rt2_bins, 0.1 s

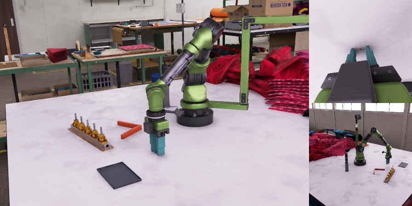R 378 -38 15, 0 0 -100, -60 -80 0, 32. Camera 1451 399 540, -89 -36 -29, -37 93 -4

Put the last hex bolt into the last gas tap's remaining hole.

0 128 128 131 134 124 119 167
